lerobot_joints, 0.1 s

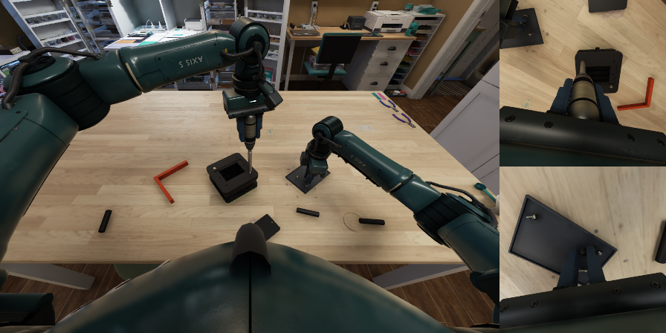R joints 48 33 -52 87 -125 98 135, 498 -208 784, 0 0 -100, -99 10 0, 14. L joints 95 12 -85 79 -86 97 -92, 486 1 986, 0 -1 -100, -34 94 -1, 33. Torso joints 353. Base. Head 0 48. Camera 108 0 1279, 67 0 -74, 0 -100 0
{"right_j1.pos": 48.1, "right_j2.pos": 33.2, "right_j3.pos": -51.7, "right_j4.pos": 87.3, "right_j5.pos": -124.9, "right_j6.pos": 98.5, "right_j7.pos": 135.4, "right_grip.pos": 13, "left_j1.pos": 94.9, "left_j2.pos": 11.6, "left_j3.pos": -84.9, "left_j4.pos": 79.2, "left_j5.pos": -86.2, "left_j6.pos": 96.6, "left_j7.pos": -92.0, "left_grip.pos": 30, "t1.pos": 353.4, "forward.pos": 0.0, "left.pos": 0.0, "turn_left.pos": 0.0, "pan.pos": 0.1, "tilt.pos": 48.1}

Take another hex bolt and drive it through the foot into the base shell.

{"right_j1.pos": 49.4, "right_j2.pos": 32.3, "right_j3.pos": -51.5, "right_j4.pos": 87.8, "right_j5.pos": -124.5, "right_j6.pos": 100.2, "right_j7.pos": 136.5, "right_grip.pos": 13, "left_j1.pos": 94.8, "left_j2.pos": 11.5, "left_j3.pos": -85.0, "left_j4.pos": 79.2, "left_j5.pos": -86.2, "left_j6.pos": 96.6, "left_j7.pos": -92.1, "left_grip.pos": 0, "t1.pos": 353.3, "forward.pos": 0.1, "left.pos": 0.0, "turn_left.pos": 0.0, "pan.pos": 0.2, "tilt.pos": 48.1}
